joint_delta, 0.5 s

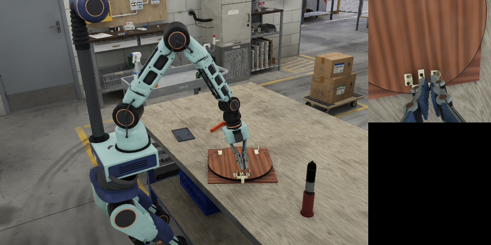R joints 33 31 12 122 -35 20 -62, 446 -199 831, 15 -15 -98, 93 -31 19, 6. Torso joints 331. Base. Camera -314 -1274 1635, 38 83 -41, 90 -44 -6

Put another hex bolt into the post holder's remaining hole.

R550504537498503503430494 B500500500
